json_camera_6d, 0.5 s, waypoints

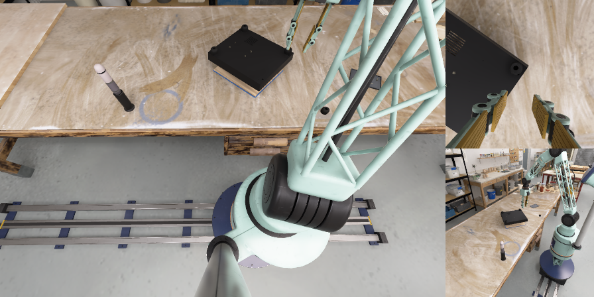R 308 -428 706, -2 40 91, 97 24 -9, 54. Base. Head -26 65. Camera 653, 0 -42 -91
{"arm": {"position": [0.308, -0.428, 0.706], "rotation": [0.251, -0.884, 0.395, 0.968, 0.235, -0.088], "gripper": 0.054}, "base": [0.000, 0.000, 0.000], "head": [-0.454, 1.135]}

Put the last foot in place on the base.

{"arm": {"position": [0.415, -0.291, 0.690], "rotation": [0.402, -0.831, 0.384, 0.916, 0.366, -0.167], "gripper": 0.054}, "base": [0.000, 0.000, 0.000], "head": [-0.453, 1.135]}
